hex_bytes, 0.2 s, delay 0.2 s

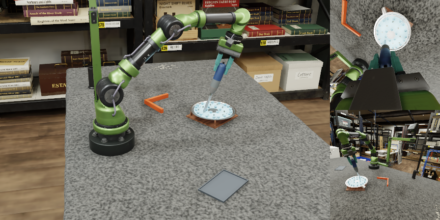R 231 550 1550, -30 95 -1, 95 30 -13, 34. Camera 1534, 0 43 90, 100 -1 0

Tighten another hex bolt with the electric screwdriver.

7BD73C8046FF8497FBFFF
